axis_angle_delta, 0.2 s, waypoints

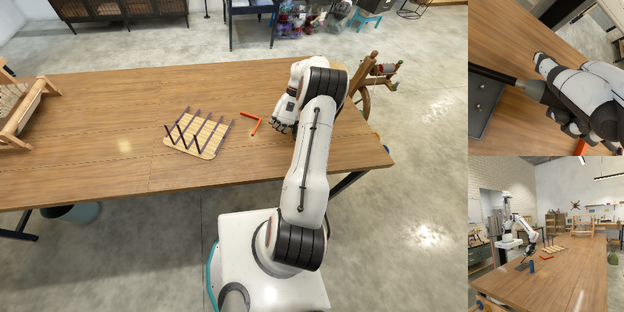R 626 -168 38, 21 15 -97, -93 32 -16, 0, tips 92 136 112, 31 61 108, 7 58 93, -17 60 83, -41 64 74. Base. Camera 11 147 789, 53 -6 -85, -12 -99 0

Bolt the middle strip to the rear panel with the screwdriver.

position: 1.5 4.5 1.7; rotation: 0.92 -0.28 -0.28 5.3; thumb: 0.0 0.0 0.0; index: 0.0 0.1 -0.4; middle: 0.0 0.2 -0.3; ring: 0.0 0.2 -0.1; little: 0.0 0.0 0.0
base: 0.0 0.0 0.0
